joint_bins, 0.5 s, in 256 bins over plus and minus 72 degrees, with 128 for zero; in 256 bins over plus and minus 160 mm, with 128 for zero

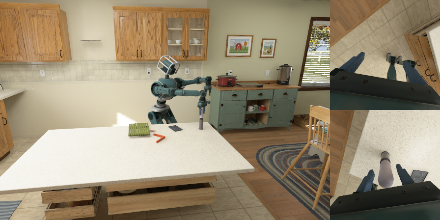R joints 94 24 -95 58 -85 89 -142, 600 -187 934, 0 -1 -100, -7 -100 1, 62. L joints 99 63 -84 106 -82 103 -136, 428 311 1009, -1 0 -100, 1 -100 0, 110. Torso joints 350. Base. Camera 1484 -2037 1568, -57 77 -29, 81 59 0

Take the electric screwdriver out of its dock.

125 128 127 129 127 125 128 144 128 128 128 128 128 128 128 255 128 128 128 128
